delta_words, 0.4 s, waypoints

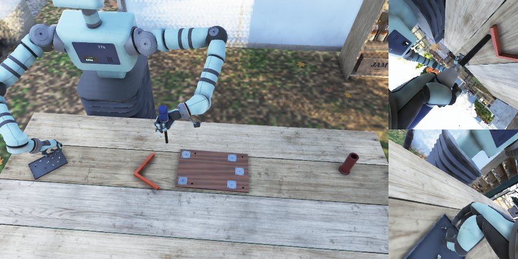R -632 1125 786, 0 100 0, 75 0 66, 5, tips 15 27 90, 15 52 92, 6 37 62. L -145 903 734, -50 15 -85, 84 -14 -52, 0, tips 31 -55 86, 16 -29 61, 4 -28 60. Base. Camera 1905, 0 77 64, 100 0 0

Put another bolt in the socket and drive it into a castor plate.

R left 6 down 15 away 5 cw 5 close 1t500500500i500501500m500500500 L left 164 up 14 away 7 cw 20t497491495i502493480m500491485
